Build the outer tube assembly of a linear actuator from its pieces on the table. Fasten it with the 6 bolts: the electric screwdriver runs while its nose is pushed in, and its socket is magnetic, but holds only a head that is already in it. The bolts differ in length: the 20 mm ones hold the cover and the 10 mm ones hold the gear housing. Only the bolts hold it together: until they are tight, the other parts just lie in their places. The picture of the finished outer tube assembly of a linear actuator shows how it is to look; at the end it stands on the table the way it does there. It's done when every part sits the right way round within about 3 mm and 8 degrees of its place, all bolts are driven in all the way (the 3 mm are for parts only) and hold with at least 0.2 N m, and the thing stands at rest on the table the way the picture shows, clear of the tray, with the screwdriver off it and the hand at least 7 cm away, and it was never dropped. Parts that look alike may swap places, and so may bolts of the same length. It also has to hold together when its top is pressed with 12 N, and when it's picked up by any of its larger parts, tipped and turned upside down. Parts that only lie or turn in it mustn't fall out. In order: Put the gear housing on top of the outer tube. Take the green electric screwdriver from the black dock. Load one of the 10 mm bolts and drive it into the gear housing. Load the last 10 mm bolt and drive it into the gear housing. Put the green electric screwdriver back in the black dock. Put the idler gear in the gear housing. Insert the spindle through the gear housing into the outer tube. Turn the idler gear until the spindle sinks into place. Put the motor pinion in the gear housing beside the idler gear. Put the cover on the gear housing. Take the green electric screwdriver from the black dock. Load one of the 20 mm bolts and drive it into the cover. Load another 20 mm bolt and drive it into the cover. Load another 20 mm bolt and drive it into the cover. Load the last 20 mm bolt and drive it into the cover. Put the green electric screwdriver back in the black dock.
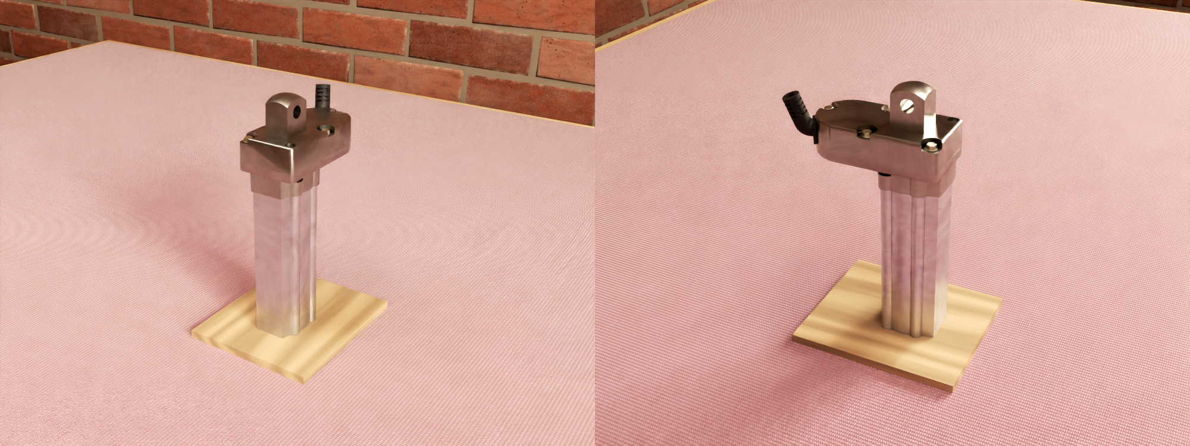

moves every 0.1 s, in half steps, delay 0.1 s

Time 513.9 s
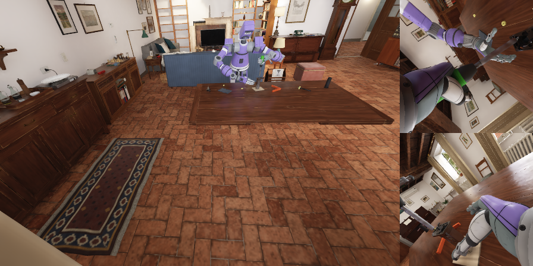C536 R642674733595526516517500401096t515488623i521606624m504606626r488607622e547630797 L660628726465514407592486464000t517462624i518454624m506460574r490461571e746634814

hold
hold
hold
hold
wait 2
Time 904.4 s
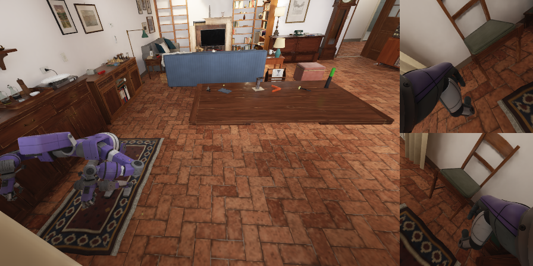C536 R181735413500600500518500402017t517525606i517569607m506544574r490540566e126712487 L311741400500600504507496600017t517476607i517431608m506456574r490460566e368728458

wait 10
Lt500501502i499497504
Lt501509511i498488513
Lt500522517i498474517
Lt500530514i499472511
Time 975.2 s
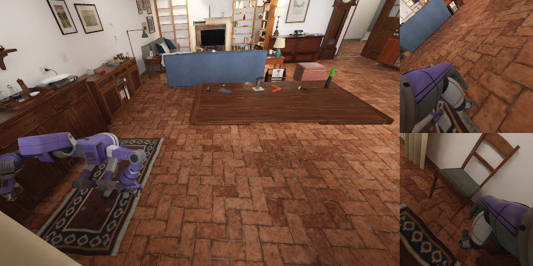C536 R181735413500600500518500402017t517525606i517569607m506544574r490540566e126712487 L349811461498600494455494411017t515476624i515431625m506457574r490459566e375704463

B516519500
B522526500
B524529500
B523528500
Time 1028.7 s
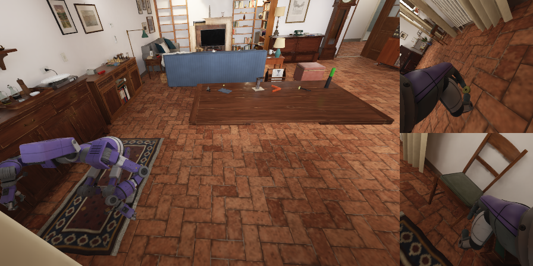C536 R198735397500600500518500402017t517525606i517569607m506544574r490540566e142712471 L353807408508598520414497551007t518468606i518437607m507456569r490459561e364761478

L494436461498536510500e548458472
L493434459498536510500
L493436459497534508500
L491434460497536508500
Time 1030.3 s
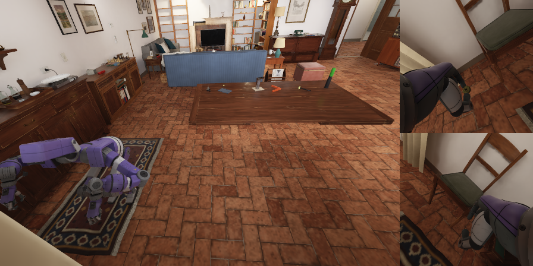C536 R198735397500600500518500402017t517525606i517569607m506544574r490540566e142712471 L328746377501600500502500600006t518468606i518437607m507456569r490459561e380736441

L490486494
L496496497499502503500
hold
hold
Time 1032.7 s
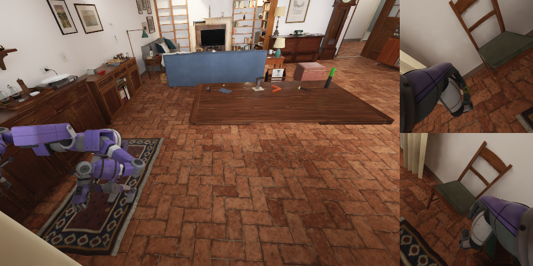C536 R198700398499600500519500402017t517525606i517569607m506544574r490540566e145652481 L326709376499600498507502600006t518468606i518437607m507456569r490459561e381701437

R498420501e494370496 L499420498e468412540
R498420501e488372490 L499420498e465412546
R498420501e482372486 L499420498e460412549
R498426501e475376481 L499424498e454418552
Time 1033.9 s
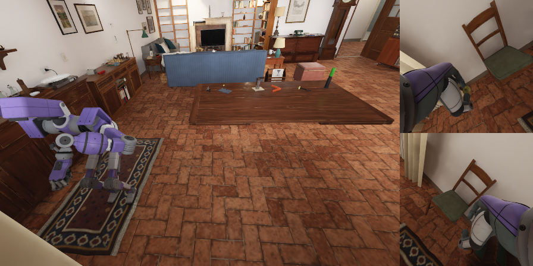C536 R198653397499600500519501402017t517525606i517569607m506544574r490540566e158595487 L326662376499600497507503600006t518468606i518437607m507456569r490459561e381654438

R497454504e437390462 L499454498e444454554
R499460503e438396459 L500460500e444460554
R499470503e436404460 L500468500502500499500e446468553
R499476503e436414460 L499476498e446474553
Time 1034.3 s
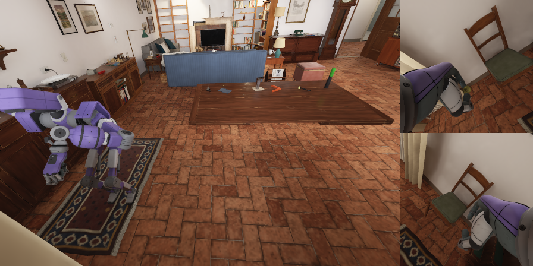C536 R198643397499600500519500402017t517525606i517569607m506544574r490540566e159584487 L326652376499600498507502600006t518468606i518437607m507456569r490459561e380644439

R499482503e438424461 L499482498e448478553
R499488503e441434462 L498488501e451484549
R499496503499500498500e444446463 L498496501502498499500e452492548
Re450458467 Le457494544
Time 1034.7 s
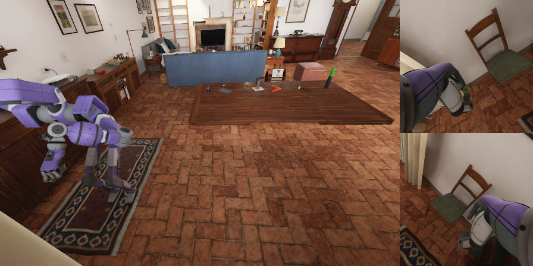C536 R198639397499600500519500402017t517525606i517569607m506544574r490540566e158578486 L326648376499600498507502600006t518468606i518437607m507456569r490459561e378641440

Re451464468 Le459494543
Re452462470 Le460492542
Re451460468 Le460492542
Re453460468 Le460492545
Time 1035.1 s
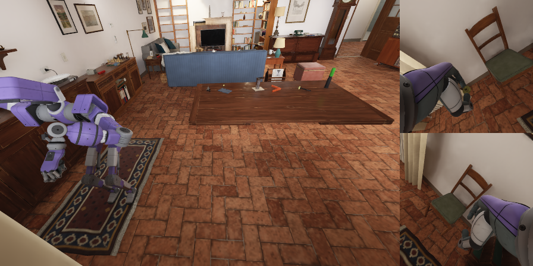C536 R198639397500600500519500402017t517525606i517569607m506544574r490540566e158577486 L326648376499600498507502600006t518468606i518437607m507456569r490459561e378641440

Re453460468 Le460492545
Re453460468 Le460492545
Re453462468 Le460492545
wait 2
R498500501
hold
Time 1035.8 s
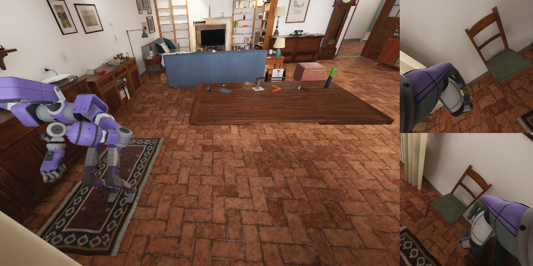C536 R198639397500600500519500402017t517525606i517569607m506544574r490540566e157578486 L326648376499600499506501600006t518468606i518437607m507456569r490459561e378641439

hold
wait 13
Lt499499500
hold
hold
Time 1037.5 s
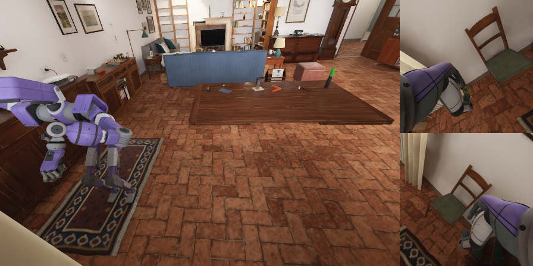C536 R198639397500600500519500402017t517525606i517569607m506544574r490540566e157578486 L326648376499600499506501600007t517468606i518437607m507456569r490459561e378641439

hold
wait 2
Lt501498499
hold
hold
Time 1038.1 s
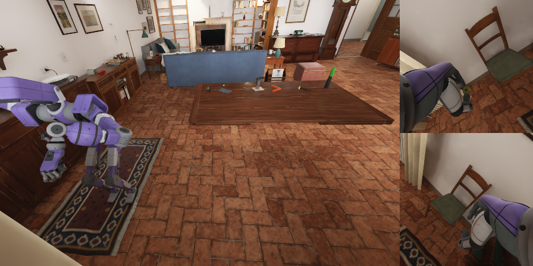C536 R198639397500600500519500402017t517525606i517569607m506544574r490540566e157578486 L326648376499600499506501600007t517469607i518437607m507456569r490459561e378641439

hold
hold
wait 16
L503500501500502500500
L513496503501504506500
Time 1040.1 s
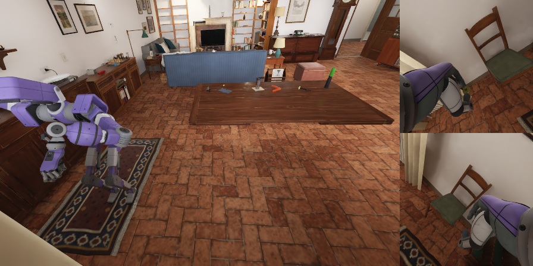C536 R198639397500600500519500402017t517525606i517569607m506544574r490540566e157578486 L326648376499600499506501600007t518469606i518437607m507456569r490459561e378641439

L524490508500506513500
L539484516497510521500
L550482520496512529500
L558478523496514533500
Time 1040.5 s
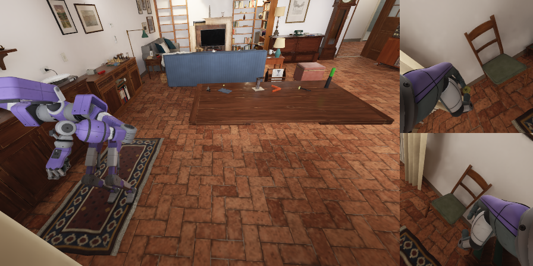C536 R198639397500600500519500402017t517525606i517569607m506544574r490540566e157578486 L331646378488599498512503599007t518469606i518437607m507456569r490459561e383640446

L556478524496514533500
L548480521495512527500e539438592
L537482515497510521500e520466559
L533486513498508519500e503522523
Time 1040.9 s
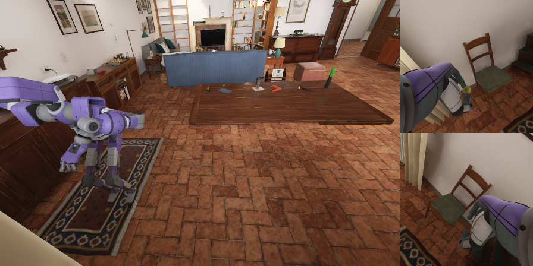C536 R198639397500600500519500402017t517525606i517569607m506544574r490540566e157578486 L342641383467594497520510597007t518469606i518437607m507456569r490459561e393631467

L543494519498506519500
L566500534498500519500
L583510551500492513500
L585526559504482503500
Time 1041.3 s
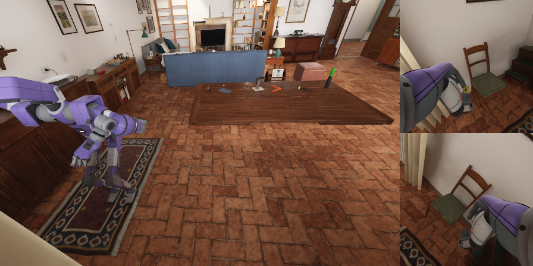C536 R198639397500600500519500402017t517525606i517569607m506544574r490540566e157578486 L353640389454588496520516597007t518468606i518437607m507456569r490459561e391643471

L576538559507474492500e483558546
L572544556508470485500
L570544550508468480500
L562544539510468479500
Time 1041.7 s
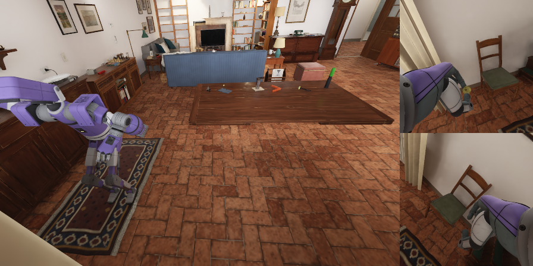C536 R198639397500600500519500402017t517525606i517569607m506544574r490540566e157578486 L367646399458590491505513599006t518468606i518437607m507456569r490459561e387658480

L552542524511468481500
L548542507511466481500
L542540495514468482500
L537540484514468482500
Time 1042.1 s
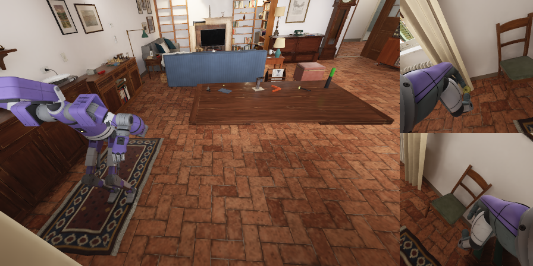C536 R198639397500600500519500402017t517525606i517569607m506544574r490540566e157577486 L381656405475596489479506598006t518468606i518438607m507456569r490459561e384663487

L531536478511468481500
L532534475511468481500
L532536475514468482500
L530534474512470483500
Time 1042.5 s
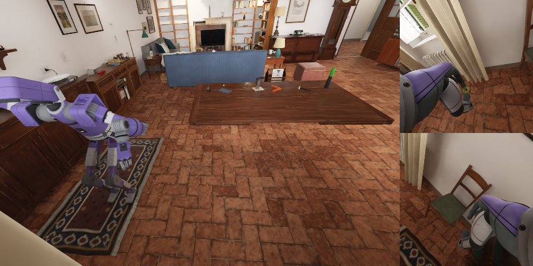C536 R198639397500600500519500402017t517525606i517569607m506544574r490540566e157577486 L389664401489599494458501591006t518468606i518438607m507456569r490459561e386660488

L526530476510474484500
L521522483505480488500
L513514491503486492500
L504506496
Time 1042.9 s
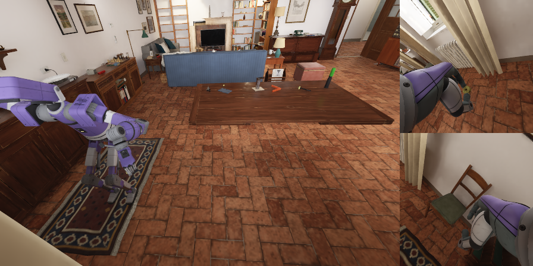C536 R198639397500600500519500402017t517525606i517569607m506544574r490540566e157577486 L395670397499600500442500582006t518468606i518438607m507456569r490459561e389654485

hold
L500500500
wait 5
B499500500
B496501500
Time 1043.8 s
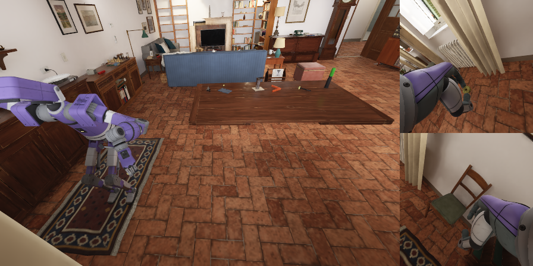C536 R198639397500600500519500402017t517525606i517569607m506544574r490540566e157577486 L395671396500600500441500581006t518468606i518438607m507456569r490459561e389653484

B493502500
B489504500
B485505500
B482506500
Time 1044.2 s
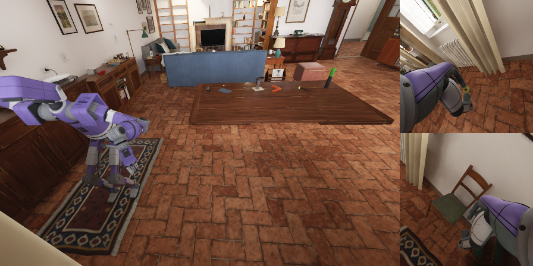C536 R199639400500600500519500402017t517525606i517569607m506544574r490540566e158577489 L396671399501600500441500581006t518468606i518438607m507456569r490459561e390653487

B478507500
B475509500
B471510500
B468511500
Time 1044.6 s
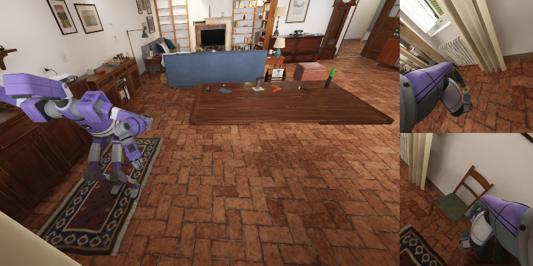C536 R203639410500600500519500402017t517525606i517569607m506544574r490540566e162577498 L400671409501600500441500581006t518468606i518438607m507456569r490459561e394653496

B465511500
B462512500
B459514500
B455515500
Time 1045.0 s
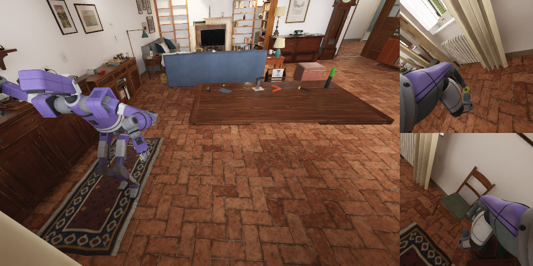C536 R209639425500600500519500402017t517525606i517569607m506544574r490540566e168577512 L406671424501600500441500581006t518468606i518438607m507456569r490459561e400653510

B452516501
B450517501
B448518500
B445518500
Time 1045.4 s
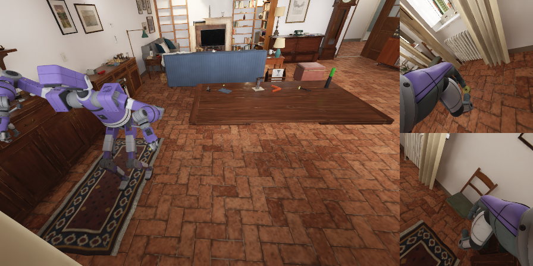C536 R218639445500600500519500402017t517525606i517569607m506544574r490540566e176577531 L415671445501600500441501581006t518468606i518438607m507456569r490459561e408653530

B442519500
B440520500
B438521500
B436522500
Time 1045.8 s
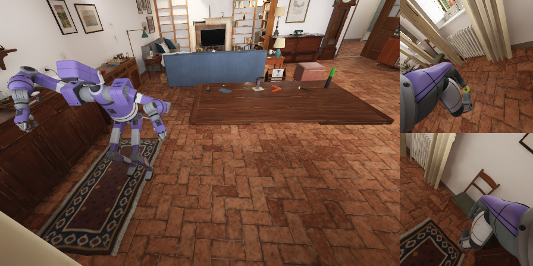C536 R228639469500600500519500402017t517525606i517569607m506544574r490540566e186577555 L425671469501600500441500581006t518468606i518438607m507456569r490459561e418653553

B434522500
B432522500
B432522501
B431523501
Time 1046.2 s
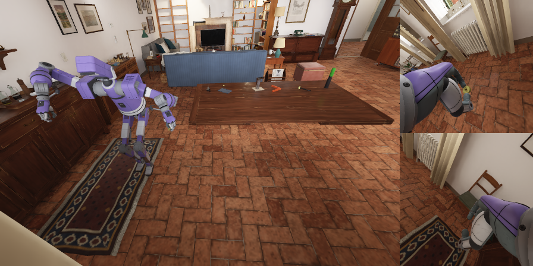C536 R240639498500600500519500402017t517525606i517569607m506544574r490540566e197577583 L437671497500600500441500581006t518468606i518438607m507456569r490459561e429653581

B429524500
B429524500
B427524500
B426525500
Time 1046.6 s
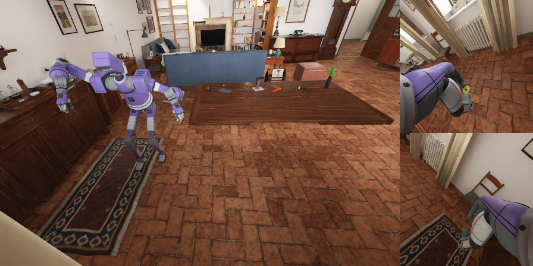C536 R252639527500600500519500402017t517525606i517569607m506544574r490540566e209577612 L449671526500600500441500581006t518468606i518438607m507456569r490459561e441653610

B427525500
B426525500
B425525500
B426524500
